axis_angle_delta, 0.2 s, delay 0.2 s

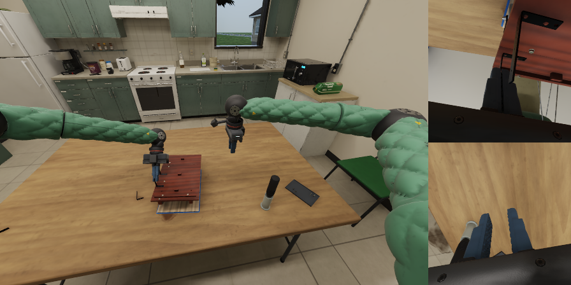R 675 -185 1042, 0 1 -100, 100 0 0, 22. L 663 187 910, -71 9 -70, -13 -99 0, 0. Base. Camera 151 -15 1483, 79 -13 -60, -16 -99 0

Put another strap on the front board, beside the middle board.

right position: 0.0 0.0 0.0; rotation: 0.94 0.34 0.00 0.1
left position: 0.1 0.0 0.0; rotation: 0.60 0.80 0.01 0.1; gripper: 1.3
base: 0.0 0.0 0.0
